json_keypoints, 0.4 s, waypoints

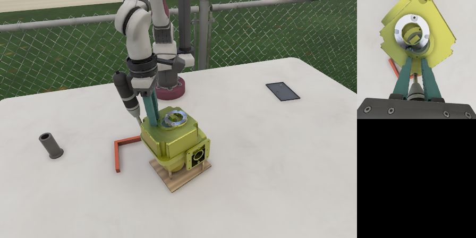R 446 -109 209, 3 5 -100, 93 -38 1, 20. Camera 866 -125 561, -74 15 -65, 22 97 -4
{"arm": {"points": [442.6, -115.2, 329.3, 427.4, -101.8, 209.3, 464.2, -116.9, 209.6]}}

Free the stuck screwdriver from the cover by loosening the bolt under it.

{"arm": {"points": [440.3, -121.4, 327.1, 427.4, -101.1, 207.9, 463.8, -116.1, 207.9]}}
